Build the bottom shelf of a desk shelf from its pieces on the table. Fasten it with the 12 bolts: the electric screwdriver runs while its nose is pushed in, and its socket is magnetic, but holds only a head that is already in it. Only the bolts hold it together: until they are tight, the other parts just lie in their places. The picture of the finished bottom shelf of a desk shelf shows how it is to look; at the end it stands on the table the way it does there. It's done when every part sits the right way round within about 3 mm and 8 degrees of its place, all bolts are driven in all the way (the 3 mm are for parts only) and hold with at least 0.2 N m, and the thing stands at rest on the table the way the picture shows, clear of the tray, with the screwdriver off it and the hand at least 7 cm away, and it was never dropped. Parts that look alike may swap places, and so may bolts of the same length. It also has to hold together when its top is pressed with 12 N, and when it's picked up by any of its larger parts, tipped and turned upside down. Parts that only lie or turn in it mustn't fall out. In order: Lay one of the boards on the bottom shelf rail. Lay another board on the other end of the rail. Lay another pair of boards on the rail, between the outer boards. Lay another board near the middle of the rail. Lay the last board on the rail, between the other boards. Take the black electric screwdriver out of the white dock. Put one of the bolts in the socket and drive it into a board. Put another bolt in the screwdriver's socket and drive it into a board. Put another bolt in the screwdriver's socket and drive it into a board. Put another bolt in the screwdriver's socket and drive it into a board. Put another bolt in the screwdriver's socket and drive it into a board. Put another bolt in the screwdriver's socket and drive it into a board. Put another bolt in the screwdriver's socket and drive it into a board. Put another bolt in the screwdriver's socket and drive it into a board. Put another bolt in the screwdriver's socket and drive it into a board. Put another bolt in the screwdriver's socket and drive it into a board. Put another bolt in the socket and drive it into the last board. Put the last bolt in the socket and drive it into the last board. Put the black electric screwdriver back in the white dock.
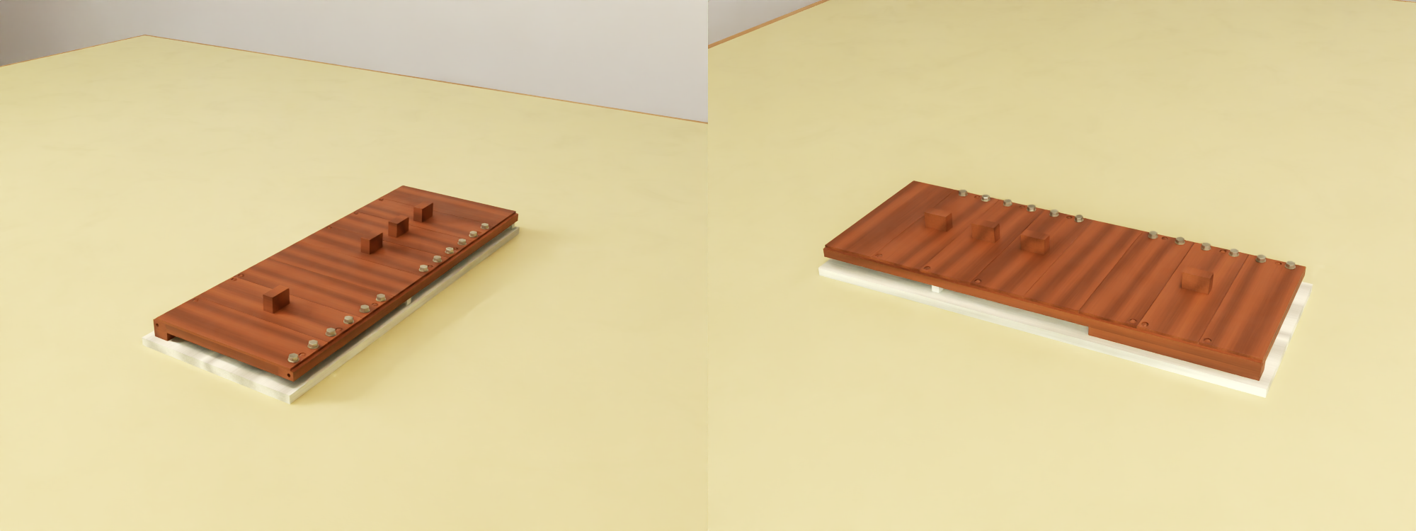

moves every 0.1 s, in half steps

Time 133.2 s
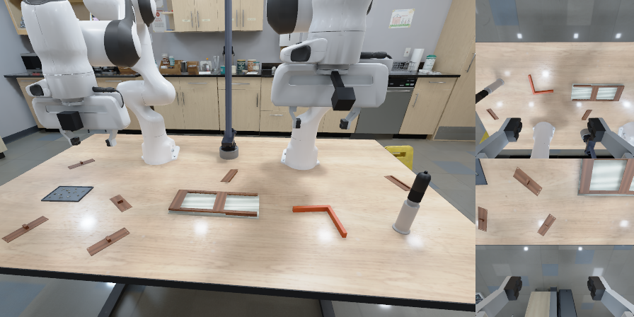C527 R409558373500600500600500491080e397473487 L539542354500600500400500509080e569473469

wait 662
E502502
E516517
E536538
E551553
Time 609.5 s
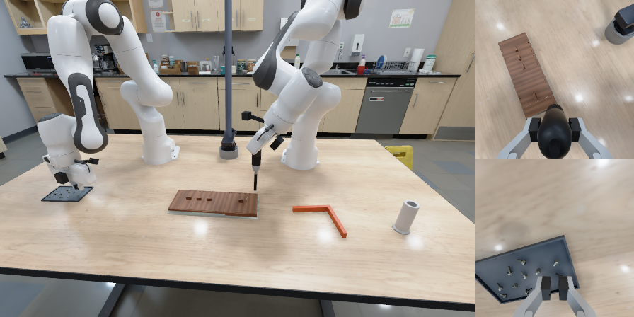C527 R339630430500600500593500464009e376482469 L513585421453584527550500586033e583471490

hold
hold
hold
hold
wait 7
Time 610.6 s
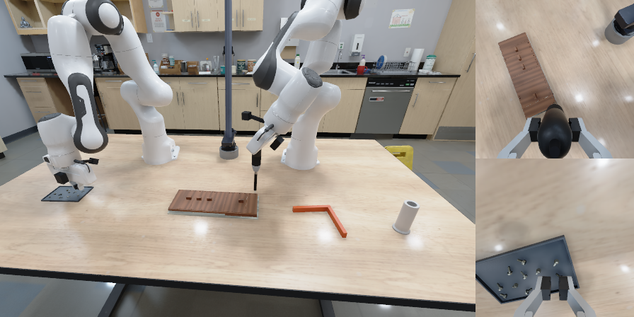C527 R339630430500600500593500464009e376482469 L513585421453584527550500586033e583471490

hold
hold
hold
hold
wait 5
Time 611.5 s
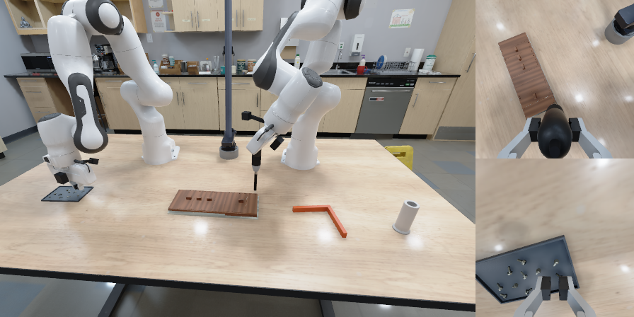C527 R339630430500600500593500464009e376482469 L513585421453584527550500586033e583471490

hold
hold
hold
hold
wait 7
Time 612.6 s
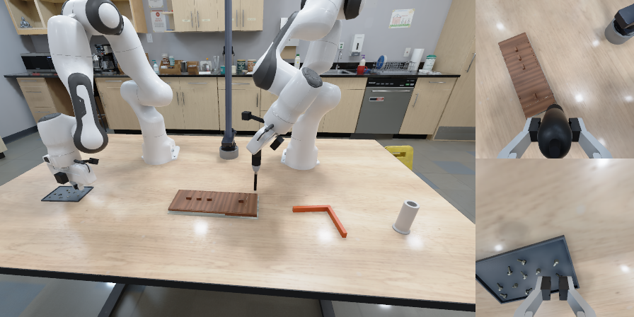C527 R339630430500600500593500464009e376482469 L513585421453584527550500586033e583471490

hold
hold
hold
hold
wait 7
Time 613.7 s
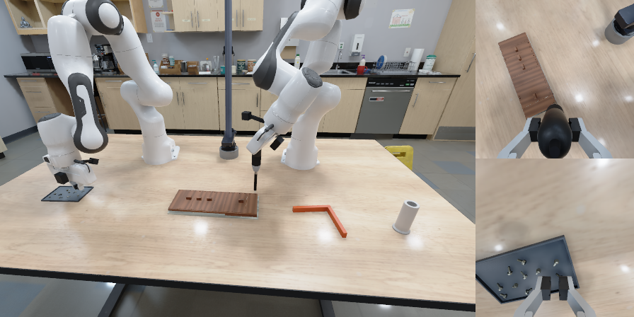C527 R339630430500600500593500464009e376482469 L513585421453584527550500586033e583471490

hold
hold
hold
hold
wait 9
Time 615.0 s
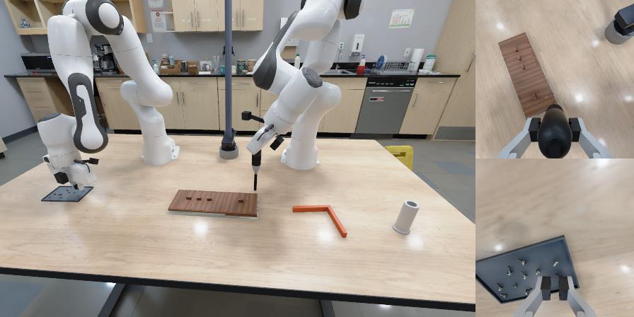C527 R339630430500600500593500464009e376482469 L513585421453584527550500586033e583471490

hold
hold
hold
hold
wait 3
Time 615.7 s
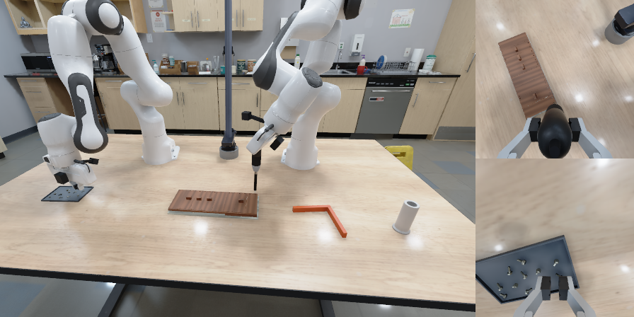C527 R339630430500600500593500464009e376482469 L513585421453584527550500586033e583471490

hold
hold
hold
hold
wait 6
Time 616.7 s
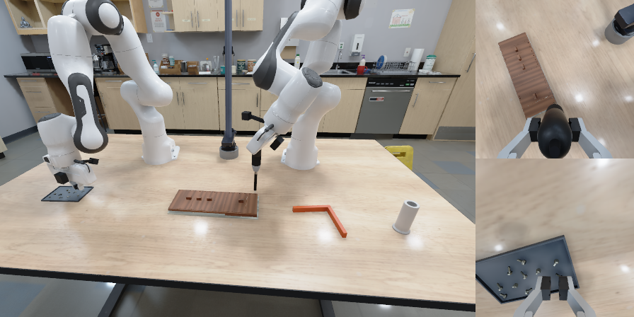C527 R339630430500600500593500464009e376482469 L513585421453584527550500586033e583471490

R500502500 L502500500
R500510500 L502506498
R500516500500502500500 L502510498
R500516500 L500508498
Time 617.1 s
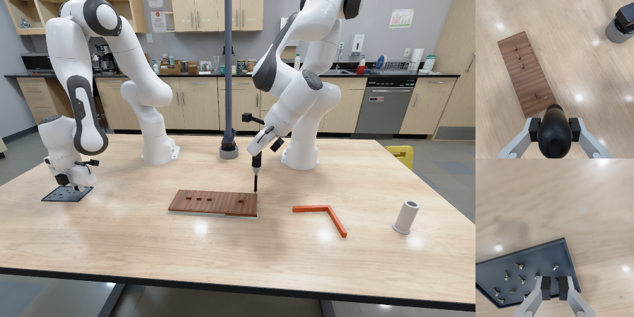C527 R339632430500600500593500464009e375483467 L513586420453584527550500586033e582471489

R500512500 L500504500
R500510500 L500504500
R500508500 L500504500
R502506500 L500504500
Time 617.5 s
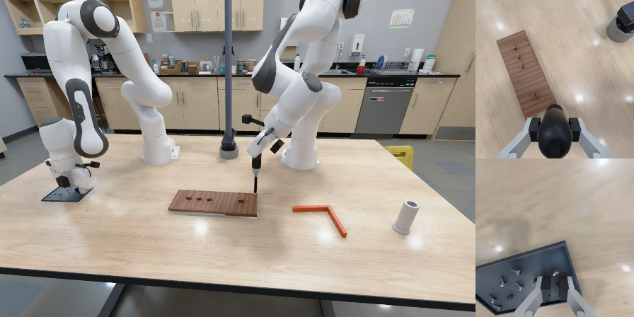C527 R339634430500600500593500463009e373485465 L513588420453584527550500586033e581471488

R502504500 L500504500
R500504500
hold
R500502500
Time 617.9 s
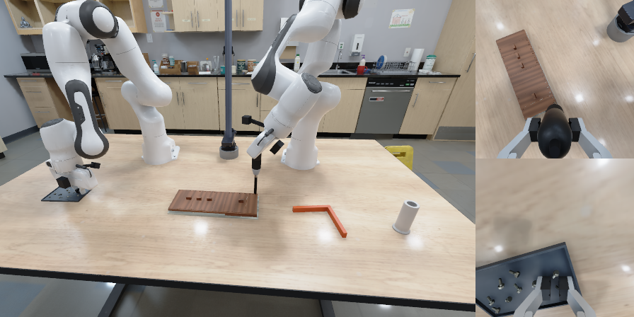C527 R340635430500600500593500464009e372485464 L513588420453584527550500586033e581471487

R500502500
hold
hold
R500500500500500500491
hold
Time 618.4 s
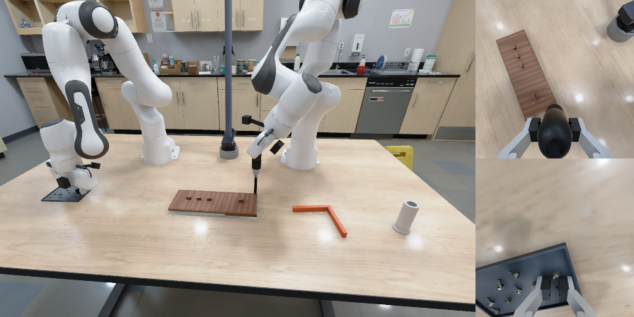C527 R339635430500600500593500464009e372486464 L513588420453584527550500586033e581471487

hold
hold
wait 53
R500500500500500500514
R500500500500500500508
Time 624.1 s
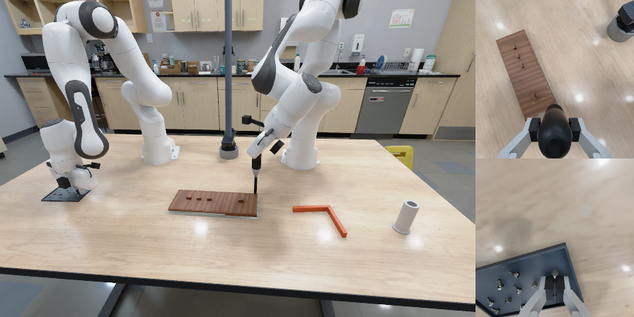C527 R339635430500600500593500464002e372486464 L513588420453584527550500586033e581471487

hold
hold
hold
R500500502
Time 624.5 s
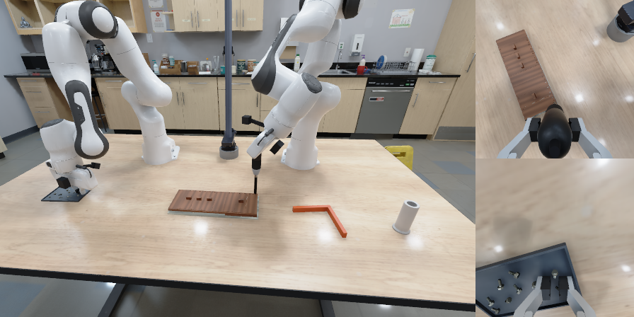C527 R339635430500600500593500464009e372486464 L513588420453584527550500586033e581471487

R502500504
hold
hold
R500500500500500500491
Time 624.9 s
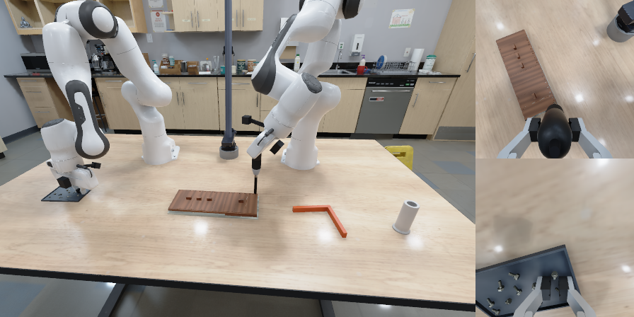C527 R340635431500600500593500464009e372486464 L513588420453584527550500586033e581471487

hold
hold
hold
hold
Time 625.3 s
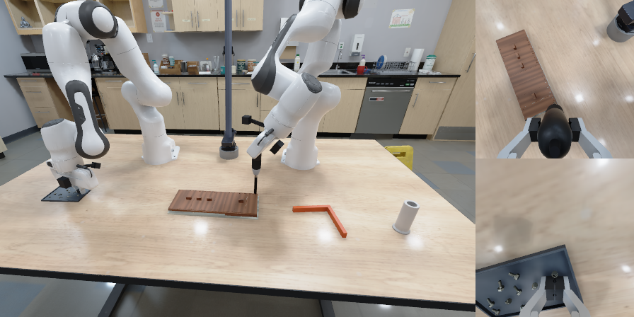C527 R340635431500600500593500464001e372486464 L513588420453584527550500586033e581471487

hold
hold
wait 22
R500496500
R500488500
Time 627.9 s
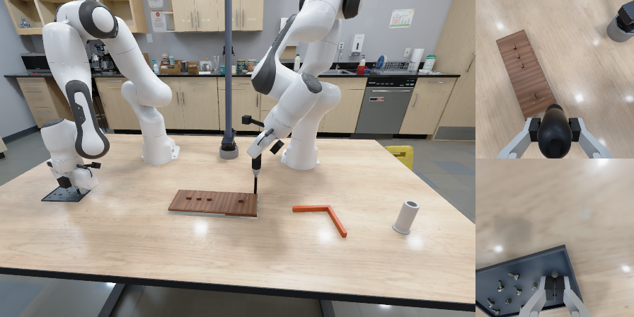C527 R340635431500600500593500464002e372485465 L513588420453584527550500586033e581471487

R508478495502502500500
R519470488504504498500
R542474474508508497500
R565484462510514495500
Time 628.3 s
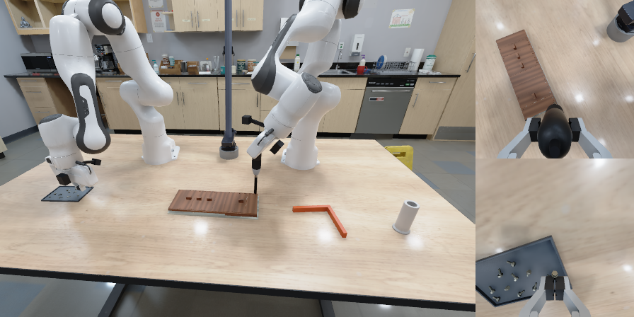C527 R344630428501600502592500460002e379482468 L513588420453584527550500586033e581471488

R584492454514516495500
R592492452513516493500
R596490455513516493500
R599490463513518491500
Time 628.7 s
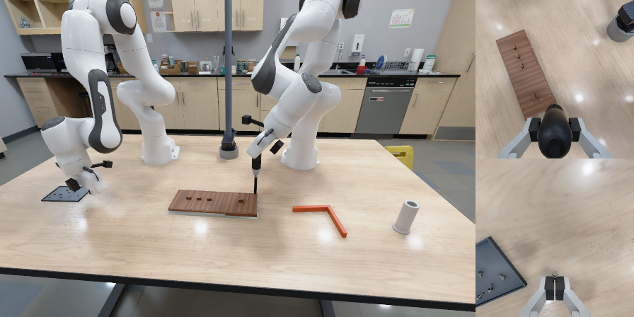C527 R363628418506599511586501449002e388481466 L513588420454584527550500586033e581471487

R602492475515518491500
R607494484513518491500
R612496492513518491500
R614494496511520489500
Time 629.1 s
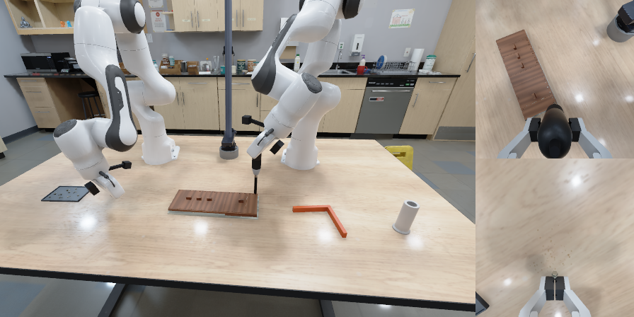C527 R385627415514597520578502437002e394481466 L513588420453584527550500586033e581471487

R612492498511518489500
R610492500511518489500
R609494502511518487500
R609494502511520485500 L500500500
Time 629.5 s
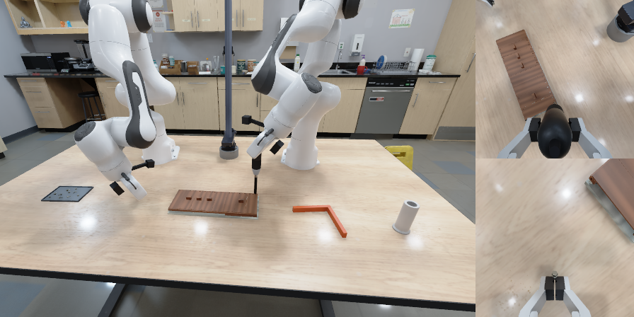C527 R409625415524594525568502427002e400481467 L513588420454584527550500586033e581471487

R609494504509520485500 L500502500
R609492506509518483500 L500502500
R609492508509518483500 L500502500
R607494511509520483500 L500504500
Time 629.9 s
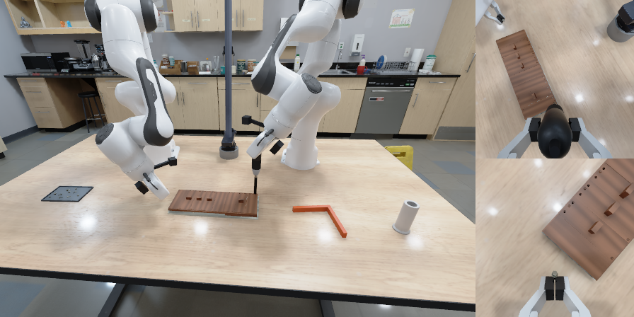C527 R432624416537589527557501418002e404481467 L513588420453584527550500586033e581471487

R609496510508520481500
R609494508506520479500 L500504500
R607492505508520479500 L500504500
R608490500508520479500
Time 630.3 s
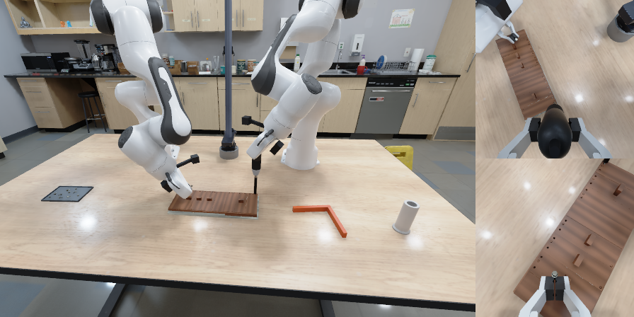C527 R455622418552581525544500410002e409483465 L513589420453584527550500586033e580471487

R608490498508518477500
R610488494508518477500e527518484
R602492491508518479500 L500504502
R589494490506516481500
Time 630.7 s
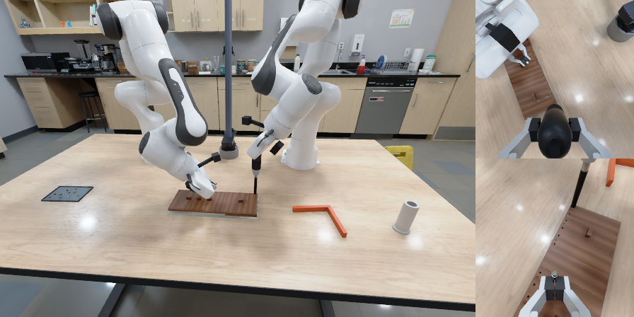C527 R478620417567571523532500405002e415487461 L513589420453584527550500586033e580471487

R572502492505512484500 L500506502
R556508495503508488500 L500506502
R542516500
R534520501 L498504502
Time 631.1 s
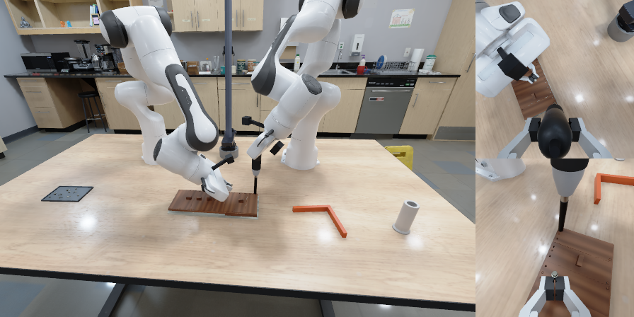C527 R491622417574564521527501404002e418491457 L513589420453584527550500586033e580471487

R526522504
R520524504500502500500
R512520503 L500504500
R506518501
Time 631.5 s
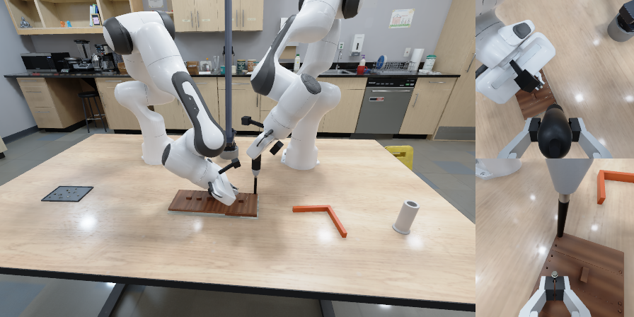C527 R496626417574564520526501403002e421495453 L512589420454584527550500586033e580471487

R502510498 L500506500
R500508500
L502504500
R500504500 L502504502
